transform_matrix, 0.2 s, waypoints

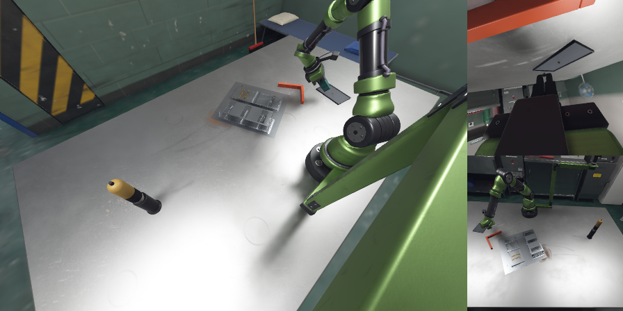R 244 -331 63, -58 -47 -67, 58 -81 6, 6. Camera 31 455 531, 39 -35 -85, -66 -75 0
matrix: 0.570 0.584 -0.578 0.244 0.355 -0.809 -0.468 -0.331 -0.741 0.061 -0.669 0.063; gripper: 0.006

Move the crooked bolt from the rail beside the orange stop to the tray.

matrix: 0.414 0.798 -0.438 0.231 0.453 -0.598 -0.661 -0.352 -0.790 0.075 -0.609 0.056; gripper: 0.005
